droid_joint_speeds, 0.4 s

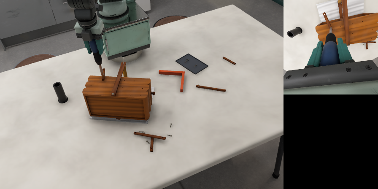R joints 16 18 -13 113 4 55 2, 353 -211 317, -8 4 -100, 55 84 -1, 34. Camera 1240 -337 920, -67 22 -70, 39 92 -8

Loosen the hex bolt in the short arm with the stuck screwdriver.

[0.00, 0.00, 0.00, 0.00, 0.00, 0.00, 0.00, 1.00]
